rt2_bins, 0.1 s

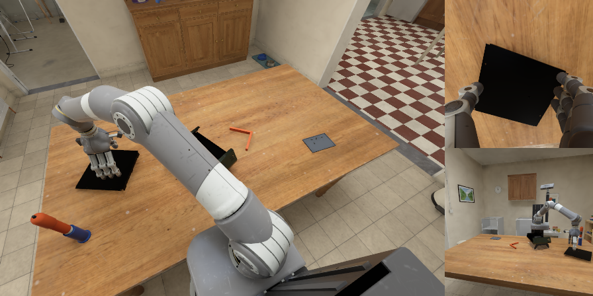R 649 374 91, 1 0 -100, -98 20 -1, 141, tips 0 -83 176, 30 81 178, 0 81 178, -30 81 178. Base. Camera 8 124 776, 56 -26 -79, -42 -91 0

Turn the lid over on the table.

0 127 131 128 128 127 114 17 128 128 128 128 128 128 128 128 128 128 128 128 128 128 128
